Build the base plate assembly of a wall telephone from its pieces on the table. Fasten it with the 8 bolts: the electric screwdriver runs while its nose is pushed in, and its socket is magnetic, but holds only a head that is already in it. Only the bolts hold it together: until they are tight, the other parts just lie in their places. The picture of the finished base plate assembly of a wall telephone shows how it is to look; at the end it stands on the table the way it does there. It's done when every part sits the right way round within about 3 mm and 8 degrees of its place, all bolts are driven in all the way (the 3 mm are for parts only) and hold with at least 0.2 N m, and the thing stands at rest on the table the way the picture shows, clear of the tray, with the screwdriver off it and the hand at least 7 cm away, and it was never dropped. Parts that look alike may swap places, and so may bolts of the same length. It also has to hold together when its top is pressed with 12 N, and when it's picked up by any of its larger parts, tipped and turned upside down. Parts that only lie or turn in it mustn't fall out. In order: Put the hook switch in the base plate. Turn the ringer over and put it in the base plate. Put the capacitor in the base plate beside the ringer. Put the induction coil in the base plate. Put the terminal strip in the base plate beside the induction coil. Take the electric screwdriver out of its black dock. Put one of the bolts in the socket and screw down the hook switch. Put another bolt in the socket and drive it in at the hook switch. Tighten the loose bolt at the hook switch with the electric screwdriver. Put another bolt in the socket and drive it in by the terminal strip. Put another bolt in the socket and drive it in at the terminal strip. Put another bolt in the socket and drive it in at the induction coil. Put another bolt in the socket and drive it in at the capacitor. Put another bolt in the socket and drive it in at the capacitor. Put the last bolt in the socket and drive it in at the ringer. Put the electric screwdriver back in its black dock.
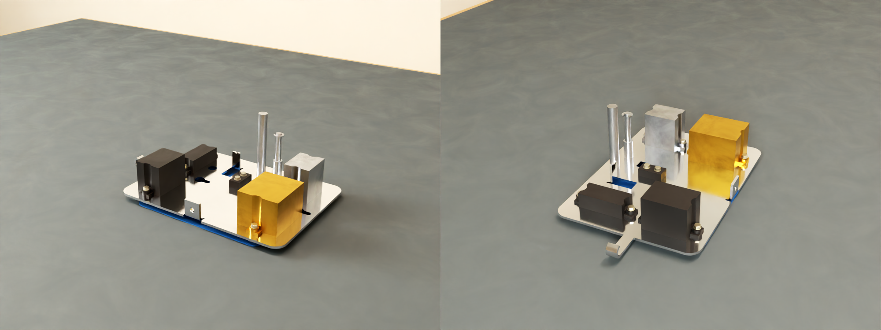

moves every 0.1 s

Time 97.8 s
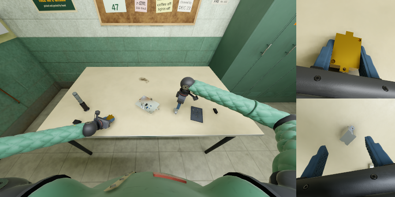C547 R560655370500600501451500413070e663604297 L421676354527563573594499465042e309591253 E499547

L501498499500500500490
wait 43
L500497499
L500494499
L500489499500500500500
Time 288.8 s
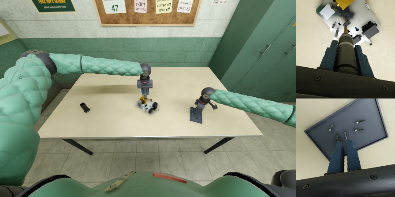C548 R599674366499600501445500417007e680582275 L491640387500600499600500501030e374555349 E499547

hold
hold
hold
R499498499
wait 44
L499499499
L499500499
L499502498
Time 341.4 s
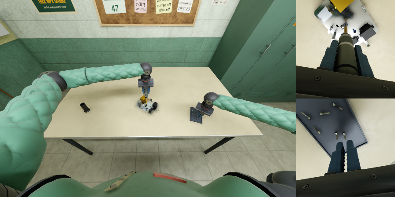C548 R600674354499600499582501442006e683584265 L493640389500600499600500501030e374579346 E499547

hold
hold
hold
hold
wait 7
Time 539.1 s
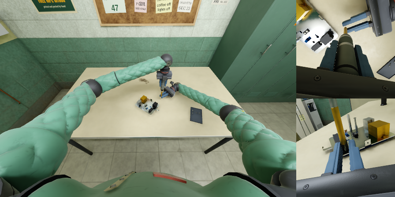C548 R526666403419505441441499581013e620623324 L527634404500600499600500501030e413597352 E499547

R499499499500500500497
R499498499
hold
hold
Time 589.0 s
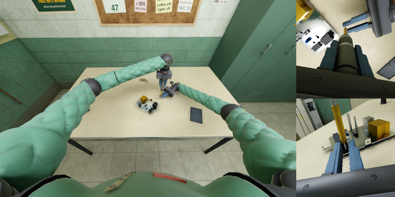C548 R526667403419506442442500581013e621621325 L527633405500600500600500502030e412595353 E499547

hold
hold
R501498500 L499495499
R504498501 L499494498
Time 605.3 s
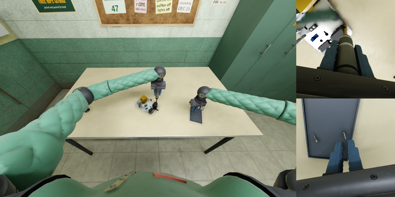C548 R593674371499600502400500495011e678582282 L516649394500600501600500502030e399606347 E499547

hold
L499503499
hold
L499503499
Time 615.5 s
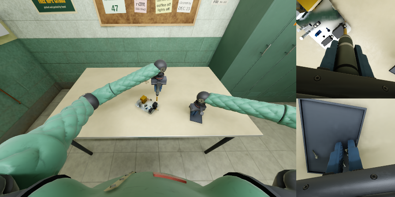C548 R593681364500600502400500494011e678583280 L516637394500600501600500501029e404615343 E499547

hold
R499499499500500500497
hold
hold
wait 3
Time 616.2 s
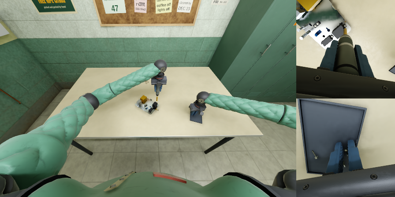C548 R593681364500600502400500494007e678583280 L516637394500600501600500501029e405615343 E499547

hold
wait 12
R500498499
hold
R501497498
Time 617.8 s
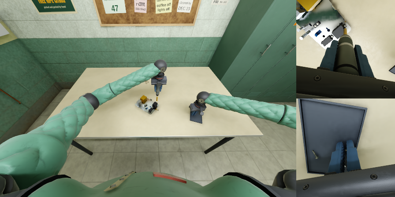C548 R593681364500600502400500494007e678583279 L516637394500600501600500501029e405615343 E499547

R502497497
R504498496
R505498496
R504499497
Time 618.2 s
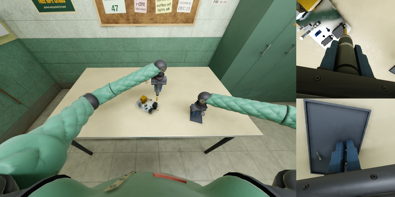C548 R595681363500600502400500494007e679582278 L516637394500600501600500501029e405615343 E499547

R502499498500500500503
hold
hold
hold
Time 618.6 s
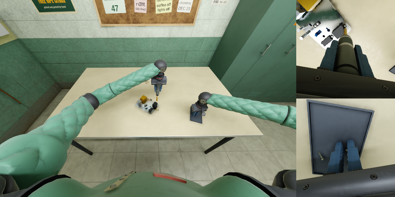C548 R595681363500600502400500494009e679582277 L516637394500600501600500501029e404615343 E499547

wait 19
R499497499
R499496499
R500493500
R500489502
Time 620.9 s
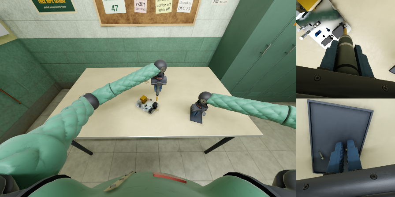C548 R595680363500600502400500494009e679582277 L516637394500600501600500501029e405615343 E499547

R500487506
R499487510
R498488510
R498491508
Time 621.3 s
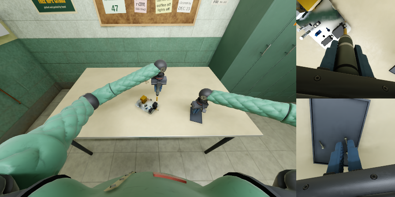C548 R596675367500600502400500494009e679581279 L516637394500600501600500501029e404615343 E499547

R498494504
hold
hold
R500498499
hold
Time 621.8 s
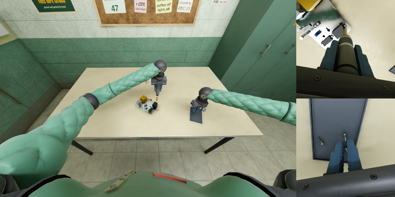C548 R595674368500600502400500494009e679581279 L516637394500600501600500501029e405615343 E499547

hold
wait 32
R499499499
R499501499500501500500
R498504499500502500500
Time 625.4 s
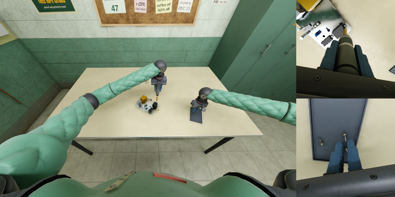C548 R595675368500600502400500495009e679581279 L516637394500600501600500501029e405615343 E499547

R498507499500504500500
R498509499501504500500
R498509499501503500500e496505508
R498508499500502500500
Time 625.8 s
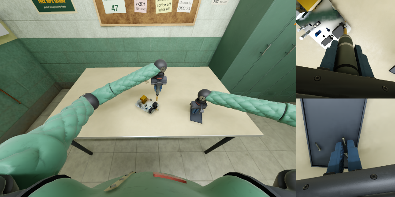C548 R595679368500600502400500500009e678582280 L516637394500600501600500502029e405615343 E499547

R499505500
R499503499
R499501498
R499500498
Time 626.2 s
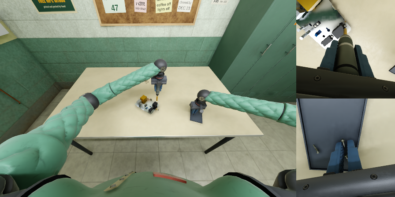C548 R595680368500600502400500500009e678582281 L516636393500600501600500501029e405615343 E499547

hold
R500499499500500500497
hold
hold
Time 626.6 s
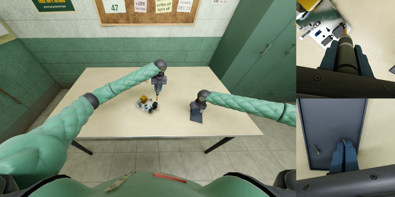C548 R595680368500600502400500500003e678582281 L516636394500600501600500501029e405615343 E499547

R499498499500500500497
hold
hold
R499498499501500499509
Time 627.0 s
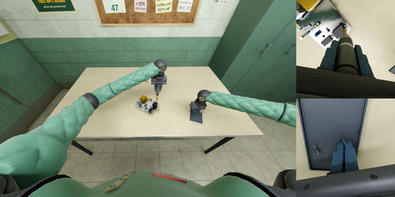C548 R595680368500600501400500500002e678582281 L516636394500600501600500501029e405615343 E499547

hold
R499499499500500500500
hold
hold
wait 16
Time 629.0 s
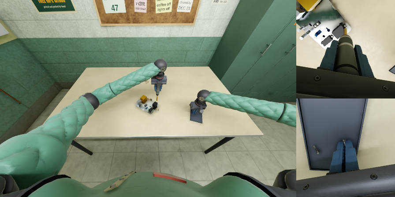C548 R595680368500600502400500501003e678582281 L516636394500600501600500501029e405615343 E499547

R499498499 L500496500e503494502
R500496500 L501494502e503488506
R500493500 L504489506e504478512
R499488500 L509483511e506465519
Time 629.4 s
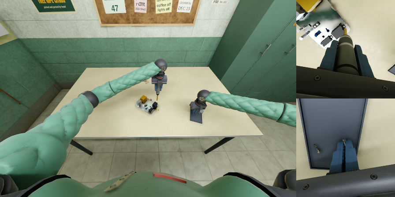C548 R595680368500600502400500501003e678582281 L517636395500600501600500502029e404611345 E499547

R493483502497503503500 L514476516e510453523
R482483506493507508500 L516474519e515451523
R470486513489510513500 L516478519
R459492520484514518500 L513484515e520483510
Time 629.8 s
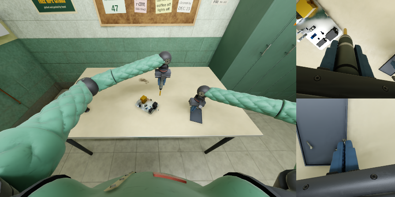C548 R590675370492600495401493507003e676583285 L523628402500600501600500502029e409593354 E499547

R450495524479517521500 L509491508
R447496523476518521500 L503496504
R447494522474518520500
R449494522473516519500
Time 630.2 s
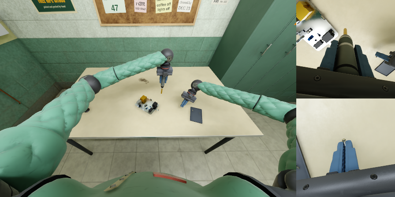C548 R568673381457585468413471541003e664594298 L526626405500600501600500502029e412591354 E499547

R449492524472515518500
R449492523471513517500e452534538
R447491523469512516500
R448489523469510515500
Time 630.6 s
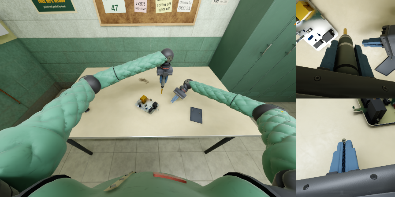C548 R547670392431552449431475568003e647607313 L527625405500600501600500502029e412591355 E499547

R450488523469508515500
R456490520471506513500
R464492516475504511500e446524524
R477493511483502507500
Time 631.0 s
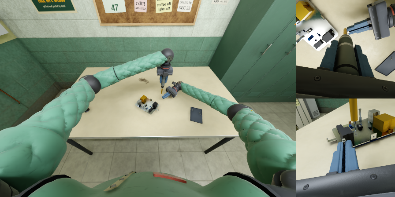C548 R529667401420514442441495580003e626619322 L527625405500600501600500502029e412591354 E499547

R488495506491501504500
hold
R499499499499500500500
hold
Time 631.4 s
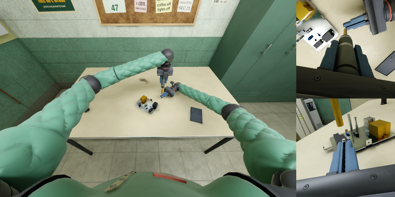C548 R526666403419506442442500581003e622621324 L527625405500600501600500502029e412591354 E499547

R499499499500500500500 L499498499
hold
R499498499
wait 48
L499499499
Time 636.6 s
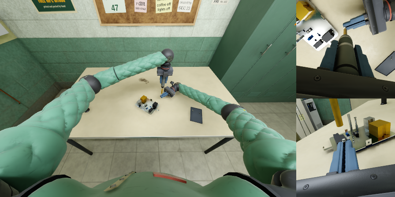C548 R526666403419506442442500581003e622621324 L527626405500600501600500502029e412591354 E499547

L499501498
L498505498
L498507499
L498508499
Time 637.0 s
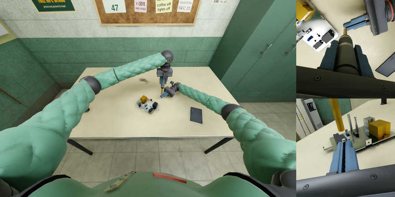C548 R526666403419506442442500581003e622621324 L527628405500600501600500502029e412592354 E499547

L499507498
L498505497
L498502497
L498501498
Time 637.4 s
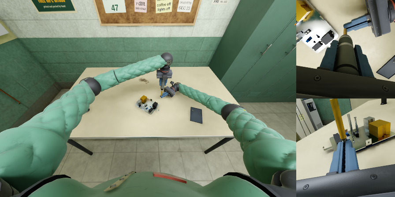C548 R526666403419506442441500581003e622621324 L527631404500600501600500502029e412594353 E499547

L498501498
L499501498
L499501499
L499502499
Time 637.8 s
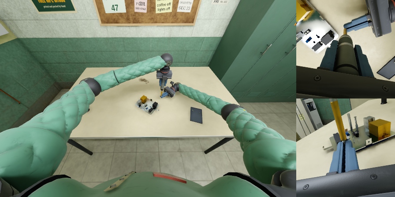C548 R526667403419506442441500581003e622621324 L527632404500600501600500501029e412595353 E499547

L499503499
R499496499500500500509 L500503499
L500503499
L499503499
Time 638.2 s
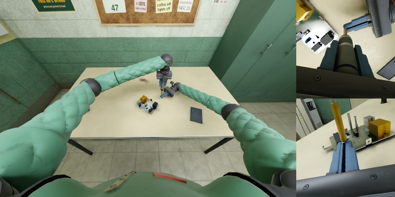C548 R526667403419507442442500581003e622621324 L527633404500600501600500502029e412595353 E499547

L499503499
R499496499
hold
hold
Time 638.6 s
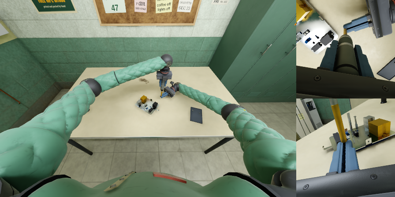C548 R526667403419507442442500581003e622621324 L527634404500600501600500502029e412595353 E499547

hold
hold
R499496499 L500500498
L499499498
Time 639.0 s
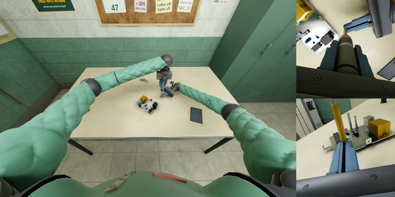C548 R526667403419507442442500581003e622621324 L527634404500600501600500502029e412595353 E499547

L499499498
L498498499
L499498498
hold
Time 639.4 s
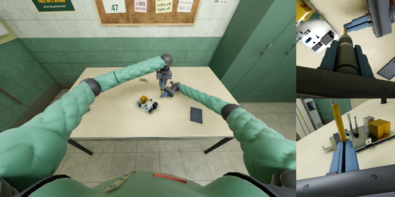C548 R526666403419507442442500581003e622621324 L526633404500600501600500502029e412595353 E499547

hold
L499499499
hold
hold
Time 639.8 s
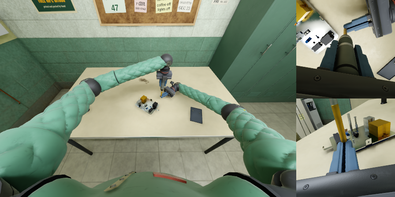C548 R526666403419507442442500581003e622621324 L527633404500600501600500502029e412595353 E499547

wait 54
R499498499500500501514
R499498499500500501508
hold
hold
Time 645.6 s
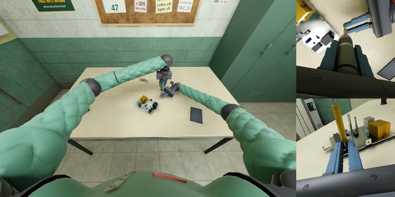C548 R526666403419506442442500581011e622621324 L526634404500600501600500501029e412595353 E499547

R500498499
R502498500 L499495499
R506497503 L499492498
R511497505502500499500 L498488499
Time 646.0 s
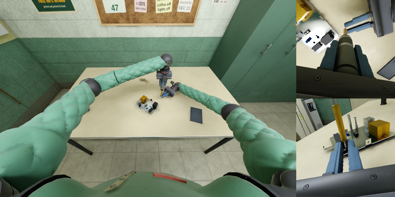C548 R527666403419506442441500581011e622621325 L526633404500600501600500502029e412595353 E499547

R517498504505500498500 L493485499
R525500498513499495500 L483485497
R532502490521497492500 L472490495e478497496
R539503483528495490500e536476488 L460495494
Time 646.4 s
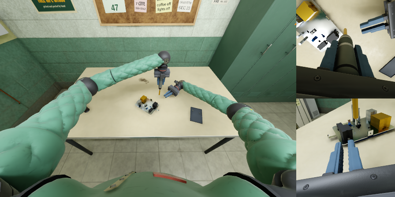C548 R538667403421521443440489579011e630616322 L520628403500600501600500501029e405593352 E499547

R542505478532493488500 L452499495
R544507477534491487500 L448503495501500500500
R543507477532489486500 L448504494
R545506478532487485500 L447504493e459502482
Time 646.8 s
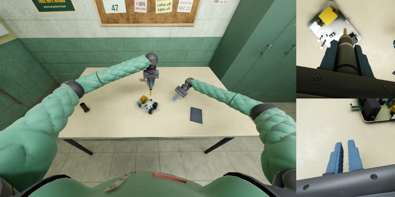C548 R556670394435560453427468560011e650604311 L499630401500600503600500501029e386594346 E499547

R544504479530485485500 L451504492
R543503479528483484500e529473477 L458506493500500500500
R543502479527482482500 L467508495
R545501480526480481500 L479511497
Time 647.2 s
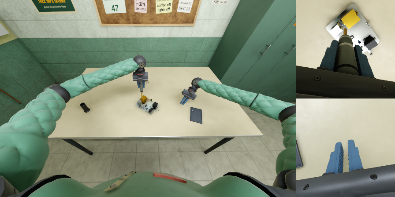C548 R575672386462589473409469526011e666592298 L482633399501600503600499501029e371595338 E499547

R545502481524480480500 L490512498
R543502481521480480500 L497509499
R535499483517483482500 L499503499
R524499487511488487500
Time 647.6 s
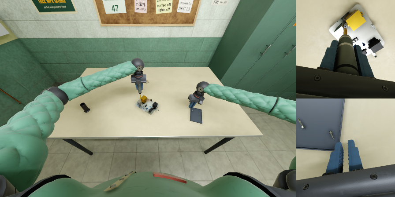C548 R592674378492600496401492492011e675584286 L479638399500600503600500501029e369597336 E499547

R513499492506493492500 L499499499
R505499496
hold
hold
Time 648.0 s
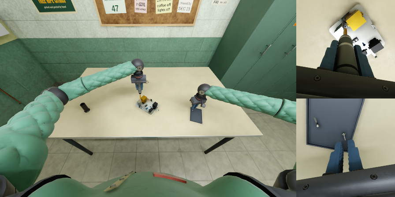C548 R596674376500600501401500486011e677582284 L479638399500600503600500501029e369597336 E499547

hold
R499498499501500500500
hold
hold
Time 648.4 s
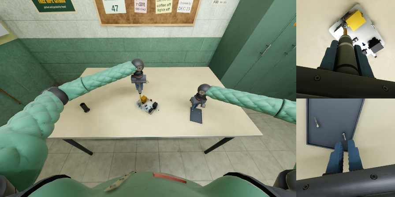C548 R596674376499600502401500486011e677582284 L479638399500600503600500501029e369597336 E499547

hold
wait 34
L500499499
L500501499
L500503499
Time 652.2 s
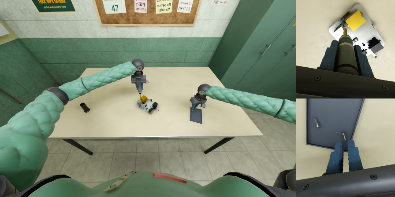C548 R596674376499600502401500486011e677582284 L480638399500600503600500501029e369598336 E499547

L499503499
L499503499
L499503499
L499503499
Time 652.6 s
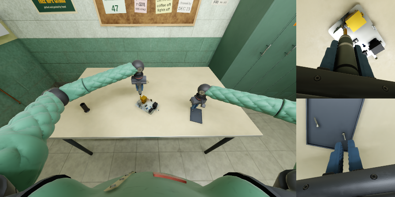C548 R596674376499600502401500486011e677582284 L480641399500600503600500501029e370599336 E499547

L499503498
L498502498
L499502498
L499503498
